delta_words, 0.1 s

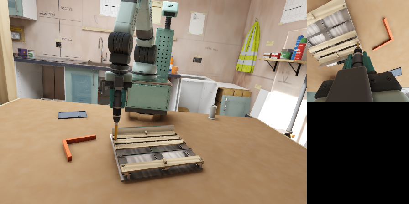R -116 210 653, 0 100 0, -98 0 -18, 31. Camera 1160, 3 27 96, 99 -11 0

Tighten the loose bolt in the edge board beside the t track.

R up 2 close 31
